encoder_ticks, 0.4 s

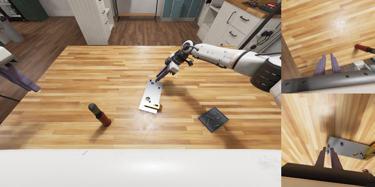R joints 82 29 -98 59 -66 60 -59, 611 -124 57, 9 46 -88, -98 17 0, 20. L joints 71 80 -51 106 93 -110 17, 381 442 232, 0 0 -100, -14 -99 0, 20. Torso joints 334. Base. Head 0 55. Camera 142 0 532, 57 0 -82, 0 -100 0
2979,2376,939,2717,1297,2731,1380,20,2852,2962,1466,3256,3102,797,2242,20,334,0,0,2048,2048,2674

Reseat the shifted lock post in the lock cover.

2976,2373,939,2711,1297,2730,1377,20,2853,2962,1466,3256,3102,796,2242,20,334,0,0,2048,2048,2674
